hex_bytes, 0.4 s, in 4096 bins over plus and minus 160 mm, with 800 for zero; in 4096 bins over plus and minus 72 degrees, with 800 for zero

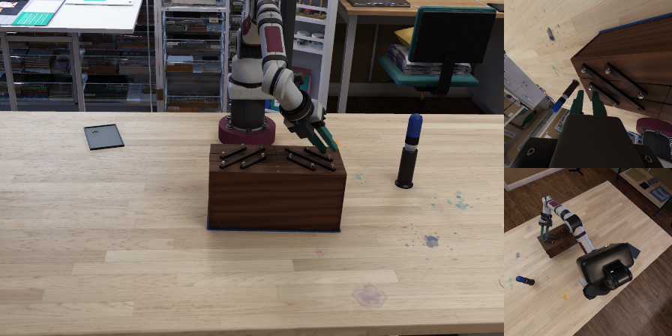R 198 619 1252, 53 76 37, -84 41 36, 16. Camera 808, 2 48 88, 100 -4 0

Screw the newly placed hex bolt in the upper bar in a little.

8037F28186628AF570CCD
